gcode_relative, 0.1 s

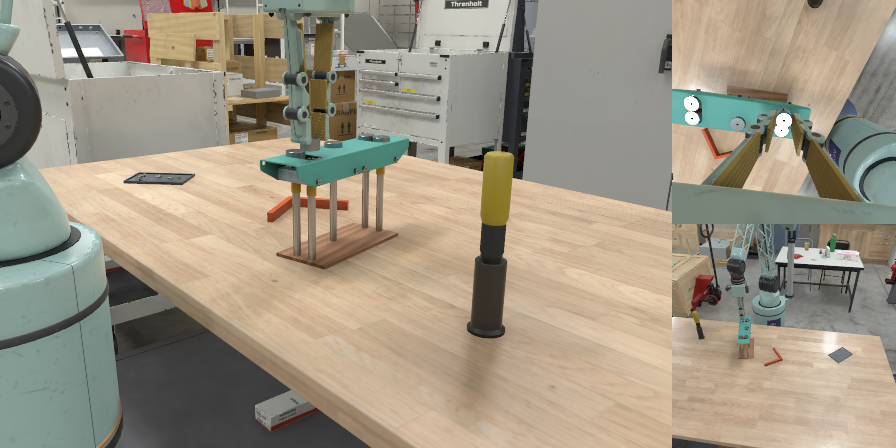R 342 -311 223, 0 1 -100, -96 29 0, 30. Base. Camera -567 -690 371, 90 33 -30, 35 -94 0

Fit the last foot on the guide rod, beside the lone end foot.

G91 G1 X0.2 Y-0.5 Z-1.7 A0.0 B0.0 C0.0 S1.0
